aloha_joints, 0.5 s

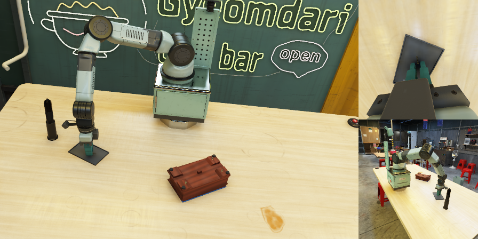R joints 76 69 39 100 -64 39 -94, 326 -375 780, 0 4 -100, 100 8 0, 13. Camera 1511 -35 1917, -79 2 -61, -4 99 9
[1.320, 1.199, 0.675, 1.748, -1.125, 0.676, -1.640, 0.14]

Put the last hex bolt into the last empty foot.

[1.315, 1.207, 0.668, 1.742, -1.130, 0.669, -1.636, 0.14]
